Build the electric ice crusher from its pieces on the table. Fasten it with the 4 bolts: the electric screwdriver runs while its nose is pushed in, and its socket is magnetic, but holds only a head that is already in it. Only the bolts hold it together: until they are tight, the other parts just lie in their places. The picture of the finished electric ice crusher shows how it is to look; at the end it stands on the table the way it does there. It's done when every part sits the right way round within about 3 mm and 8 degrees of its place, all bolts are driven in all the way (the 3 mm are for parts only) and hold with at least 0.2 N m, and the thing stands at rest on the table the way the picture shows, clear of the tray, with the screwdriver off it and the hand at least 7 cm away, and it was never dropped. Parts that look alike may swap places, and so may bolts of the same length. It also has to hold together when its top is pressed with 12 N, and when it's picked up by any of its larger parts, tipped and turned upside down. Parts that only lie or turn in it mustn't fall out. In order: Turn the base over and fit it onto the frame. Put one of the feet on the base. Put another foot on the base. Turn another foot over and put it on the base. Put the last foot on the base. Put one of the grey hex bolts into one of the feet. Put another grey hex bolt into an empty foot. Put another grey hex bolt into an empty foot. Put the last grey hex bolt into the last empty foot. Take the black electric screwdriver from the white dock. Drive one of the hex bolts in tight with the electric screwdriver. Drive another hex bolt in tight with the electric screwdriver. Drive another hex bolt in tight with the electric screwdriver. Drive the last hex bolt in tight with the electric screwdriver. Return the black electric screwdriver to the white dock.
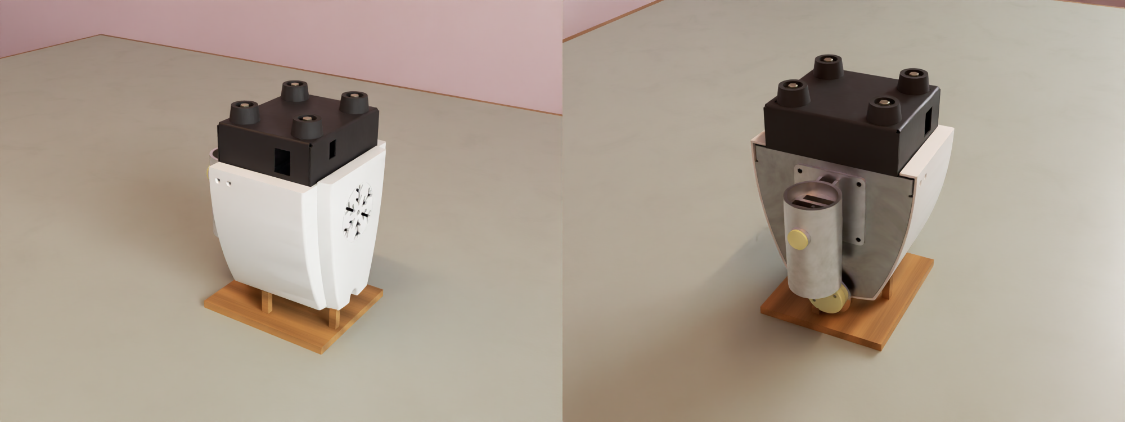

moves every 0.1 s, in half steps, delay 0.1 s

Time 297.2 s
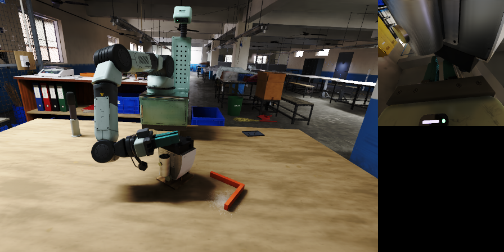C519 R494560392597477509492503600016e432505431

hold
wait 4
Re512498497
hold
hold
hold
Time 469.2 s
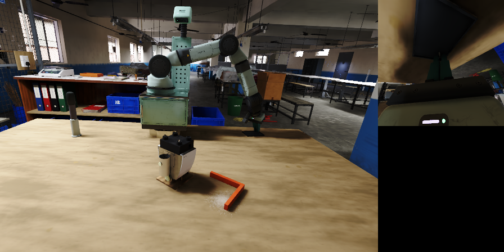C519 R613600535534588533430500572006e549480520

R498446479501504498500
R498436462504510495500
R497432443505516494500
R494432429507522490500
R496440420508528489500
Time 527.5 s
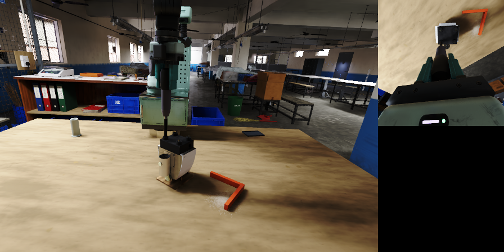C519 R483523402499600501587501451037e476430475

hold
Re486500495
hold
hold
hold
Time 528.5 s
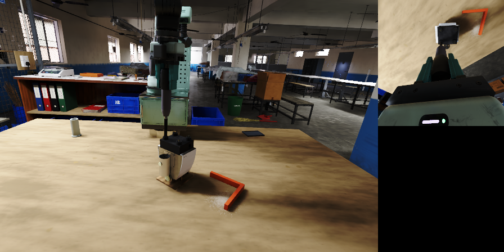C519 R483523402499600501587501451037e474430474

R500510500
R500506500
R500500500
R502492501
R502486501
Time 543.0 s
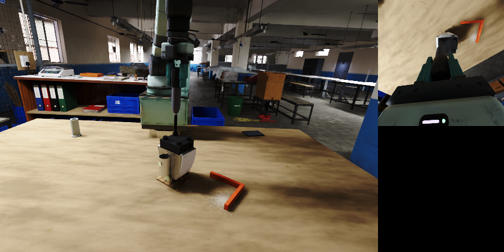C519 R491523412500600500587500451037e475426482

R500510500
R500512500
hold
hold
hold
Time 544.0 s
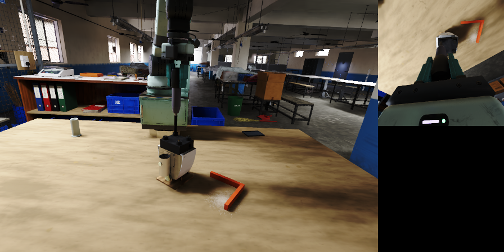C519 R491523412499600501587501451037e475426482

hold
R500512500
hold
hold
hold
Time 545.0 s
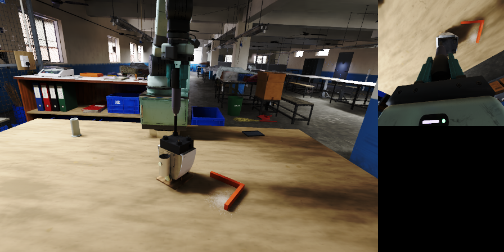C519 R491523412500600501587501451037e475427482

hold
hold
hold
hold
Re490502493
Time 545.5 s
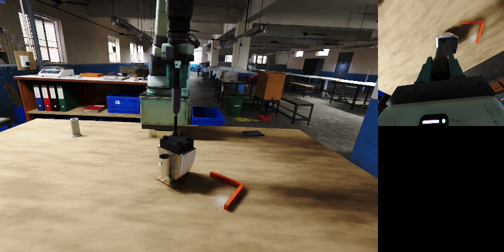C519 R491523412500600501588501452037e475427482

hold
hold
hold
hold
hold
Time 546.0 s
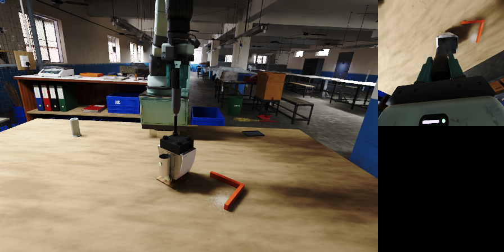C519 R491523412499600501587501451037e473427481

hold
hold
hold
R499506502
R499502502
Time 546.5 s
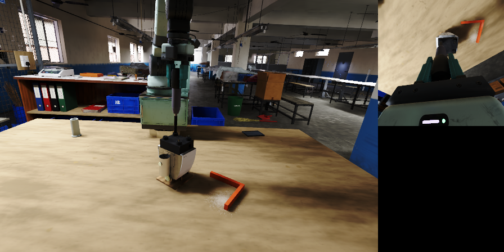C519 R491523412499600501587501451037e473427481

R500500500
hold
R500502500
hold
R500500500
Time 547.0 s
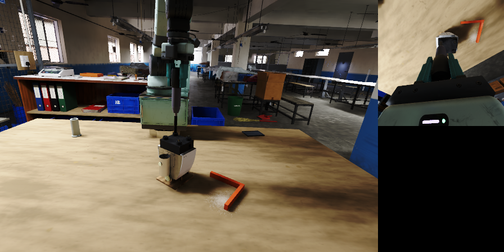C519 R491523412500600500587501451037e473426482

hold
hold
R500500500
hold
hold
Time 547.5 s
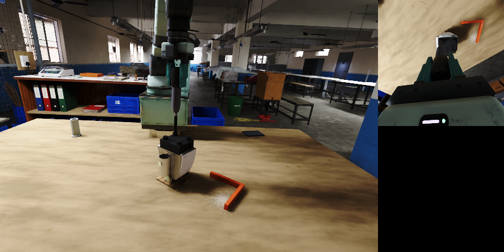C519 R491522412500600500587500451037e473426482

hold
hold
hold
R500504500
R500506500
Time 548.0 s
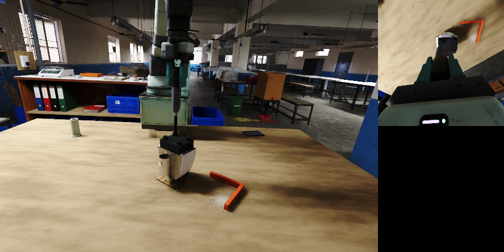C519 R491522412500600500587500451037e473426482

R500508500
R500508500
R500508500
R500508500
R500510500
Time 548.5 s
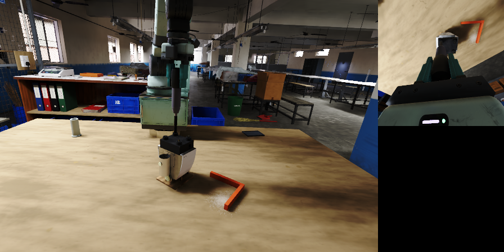C519 R491523412500600501587501451037e473426481

hold
hold
R500510500
hold
R500512500
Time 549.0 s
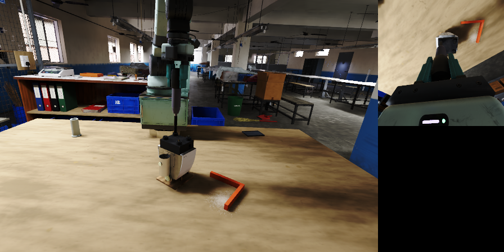C519 R491523412500600501587501451037e473427481

hold
hold
R502510501
hold
hold
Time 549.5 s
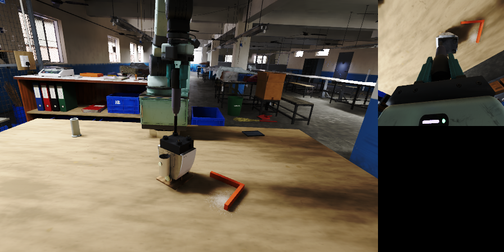C519 R491523412500600501587501451037e473426481

R499512502
hold
hold
hold
hold
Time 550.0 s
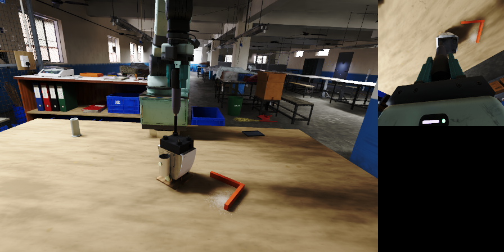C519 R491523412500600500587500451037e473426481

hold
hold
hold
hold
hold
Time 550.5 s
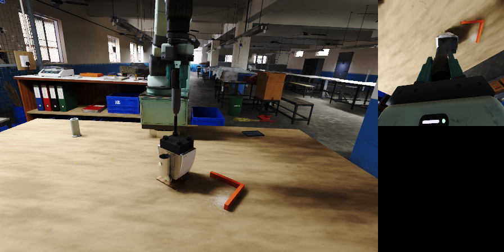C519 R491523412500600500587500451037e473426481

hold
hold
hold
hold
R500508500
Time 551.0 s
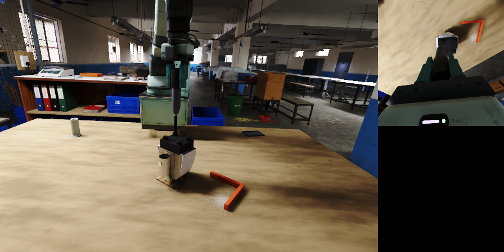C519 R491523412500600500587500451037e473426481

R501506498
R501498498
R500488500
R503482500
R506476495
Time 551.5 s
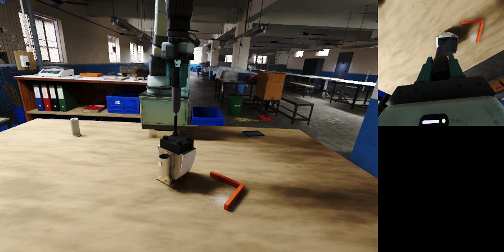C519 R491522412500600500587501451037e473426482

R515476486
R522482479
R532490473
R534496470
R526502477
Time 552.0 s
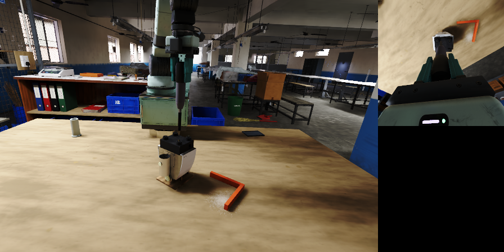C519 R496518407500600500587501451037e476428478

R521502485
R510500493
R505498496
hold
hold
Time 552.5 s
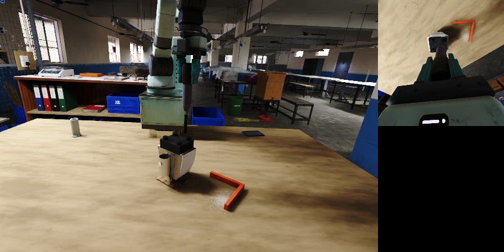C519 R500519404500600500587500451037e477430476

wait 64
R503498500
R506500495
R510502493
R513502492
R512500494
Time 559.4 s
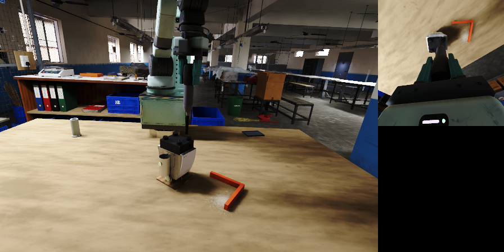C519 R502519403500600500587500451037e478431475

R509500494
hold
hold
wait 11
R500500500
hold
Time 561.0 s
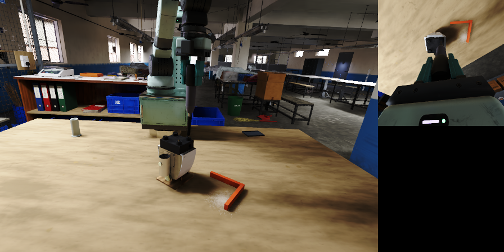C519 R503520402500600500587500451037e479431474

R500502500
R500502500
R500502500
hold
R499502502
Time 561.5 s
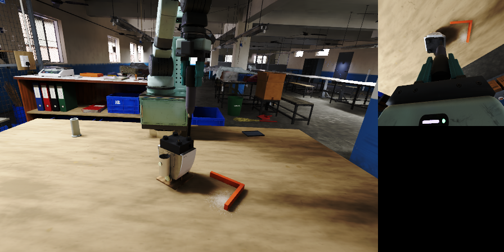C519 R503520402500600500587500451037e479431474

hold
hold
hold
R499500502
hold
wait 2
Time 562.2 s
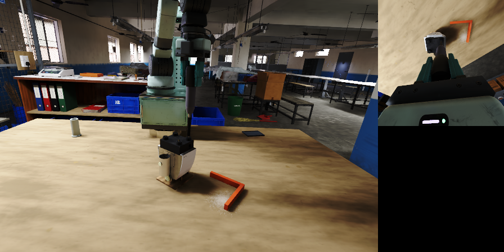C519 R503520402500600500587500451037e479431474

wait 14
R499504502
R499506502
R500506500
R500506500
R500508503
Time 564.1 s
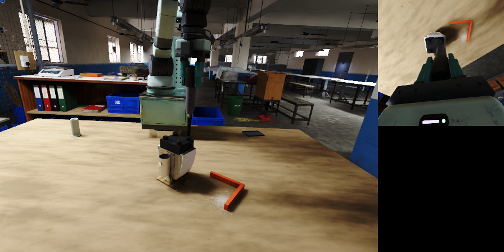C519 R503521402500600500587500451037e479431474

R499508504
R499506504
hold
R500508503
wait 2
R499508502
hold
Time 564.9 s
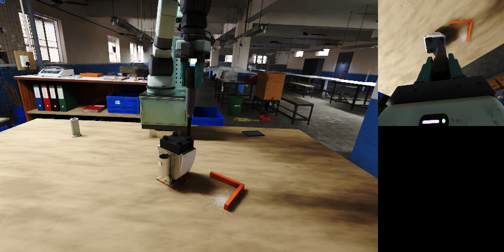C519 R503521402500600499587500451037e479431474

R499510502
hold
hold
hold
hold
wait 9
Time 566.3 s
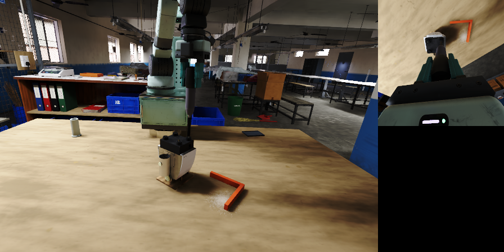C519 R503521402500600499587500451037e479431474

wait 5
R500508503
R500506503
R500502503
R498494503
R496490505
R493488507
R489488505
R490490503
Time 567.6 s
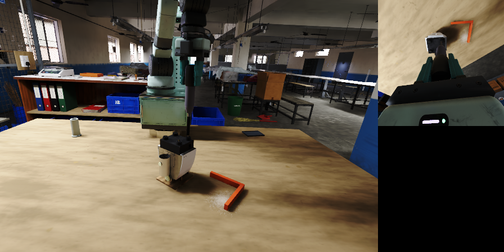C519 R502519403500600501587501451037e478430475

R490494503
hold
hold
hold
hold
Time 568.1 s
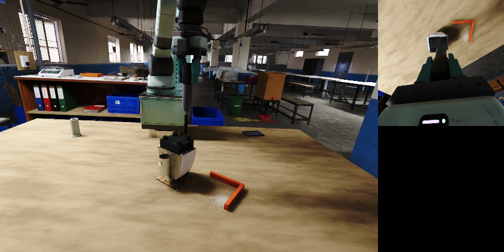C519 R500519404500600500587500451037e477430476

hold
hold
hold
hold
hold
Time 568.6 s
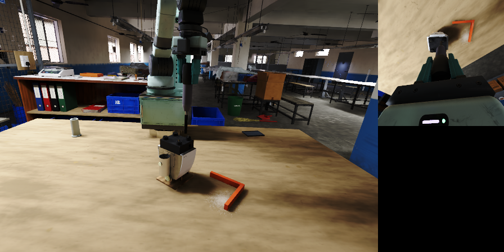C519 R500519404500600500587500451037e477430476

hold
hold
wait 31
R503498500
R504498498
R508500496
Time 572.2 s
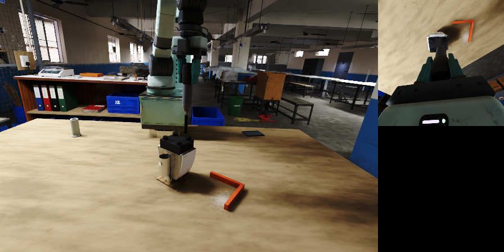C519 R501519404500600500587500451037e477430476

R510502493
R509502494
R507500497
hold
hold
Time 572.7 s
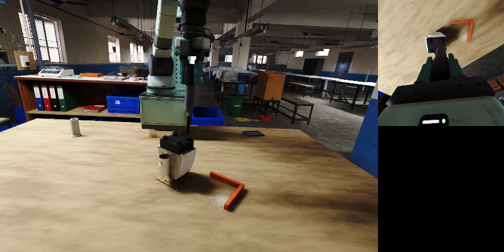C519 R503519403500600500587500451037e478431474

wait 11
R501500498
R501502498
R500502500
R499502502
hold
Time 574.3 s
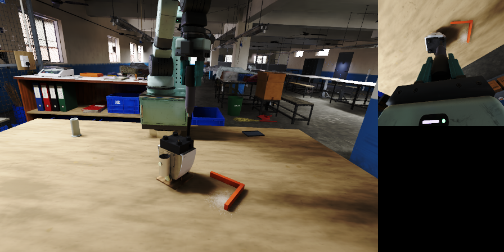C519 R503520403500600500587500451037e479431474

R500502500
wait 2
R500500500
hold
R501500498
R502500497
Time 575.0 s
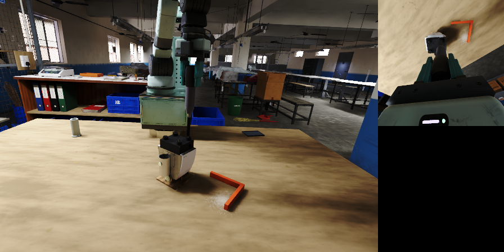C519 R503520402500600500587501451037e479431474

hold
hold
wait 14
R501504498
R501506498
hold
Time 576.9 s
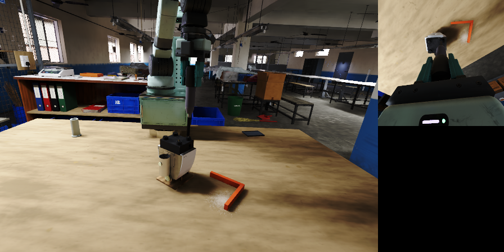C519 R503521402500600501587501451037e479431473

R500504500
R500506500
R501508498
hold
R501506498
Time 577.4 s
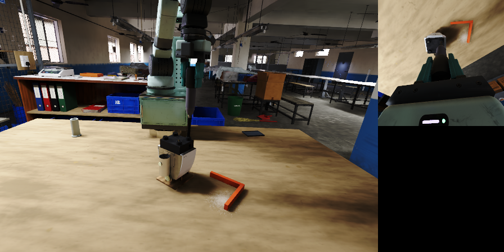C519 R503521402499600501587501451037e479432473

R500508500
hold
hold
hold
R501508498
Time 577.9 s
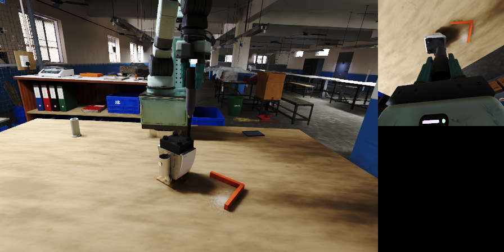C519 R503522402499600501587501451037e479432473

hold
R500508500
R500508500
hold
hold
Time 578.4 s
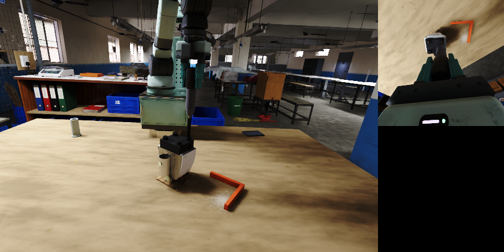C519 R503522402499600501587501451037e479432473

R500508500
hold
hold
hold
hold
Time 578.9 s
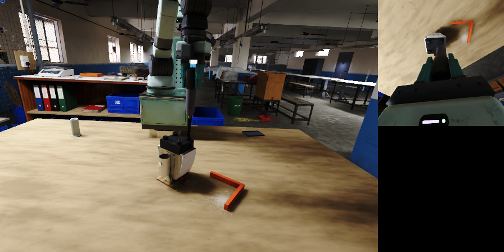C519 R503522402499600501587501451037e479432473

hold
hold
hold
hold
hold
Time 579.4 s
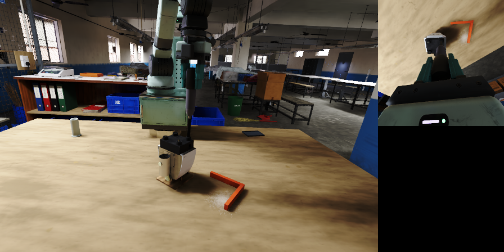C519 R503522402499600501587501451037e479432473

hold
hold
hold
hold
hold
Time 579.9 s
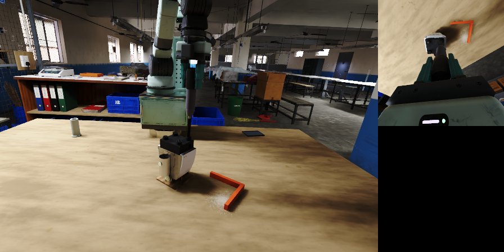C519 R503522402499600501587501451037e479432473

R500510500
hold
R500510500
hold
R500510500
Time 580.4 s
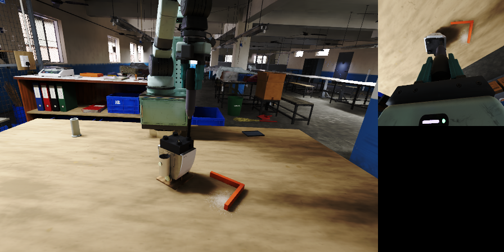C519 R503523402499600501587501451037e479432473

R500512500
hold
hold
hold
hold
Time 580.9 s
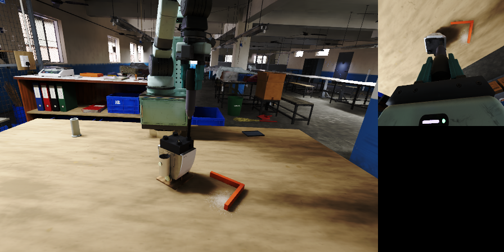C519 R503523402499600501587501451037e479432473

R500512500
hold
hold
hold
R500512500
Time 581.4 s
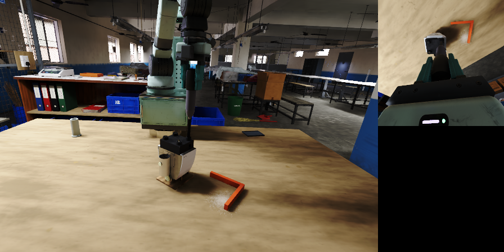C519 R503523402499600501587501451037e479432473

hold
hold
R500512500
hold
hold
